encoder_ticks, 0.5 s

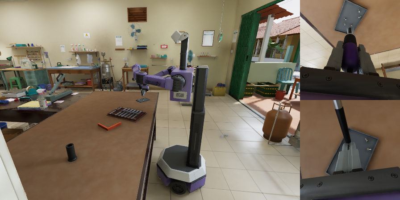R joints 97 62 60 87 128 67 -110, 525 -246 67, 1 72 -69, 100 -1 0, 2. L joints 95 0 95 65 -51 -88 -21, 525 -162 216, 0 -43 -90, 94 -32 15, 30. Torso joints 682. Base. Camera -65 1325 581, 29 -90 -33, -95 -30 0
3151,2755,2733,3041,3503,2812,793,2,3128,2047,3129,2783,1467,1051,1809,30,682,0,0,2048

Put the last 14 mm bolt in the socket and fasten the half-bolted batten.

3159,2760,2737,3047,3500,2821,797,0,3118,2046,3157,2785,1452,1027,1578,0,676,0,0,2048
